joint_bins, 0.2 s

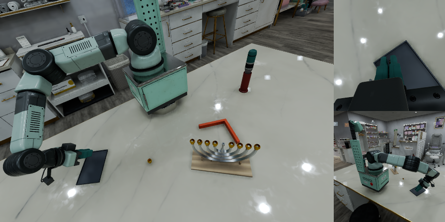R joints 101 88 59 79 -64 95 -155, 118 -436 804, -38 50 -78, 80 60 0, 6. Camera 637 -253 1330, -67 29 -68, 51 84 -15

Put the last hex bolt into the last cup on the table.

146 123 136 156 129 100 169 17
